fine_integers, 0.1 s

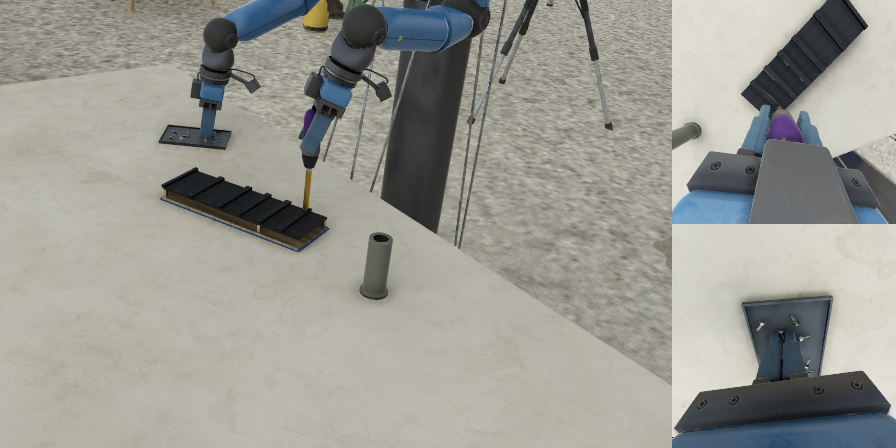R 366 -198 17, 10 -6 -99, 54 84 0, 7. L 405 229 171, 30 -18 -94, -54 -84 -1, 38. Base. Camera 1222 1281 735, -57 -67 -48, -79 61 9
36646,-19797,1656,8587,29007,-489,691,40489,22923,17054,28860,-8534,5221,3760,0,0,0

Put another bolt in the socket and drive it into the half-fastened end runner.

36635,-19835,1477,8584,29021,-513,847,40605,22877,16392,28837,-8509,5117,2761,-3,15,0
